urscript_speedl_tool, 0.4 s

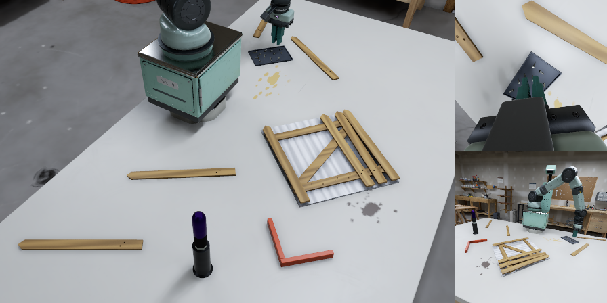R 188 900 1448, 0 100 0, 87 0 -50, 10. Camera 958, 0 72 69, 100 0 0

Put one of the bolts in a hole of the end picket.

speedl(in_tool([0.004, 0.006, 0.038, 0.00, 0.00, 0.13]), a=5)
rq_move(227)
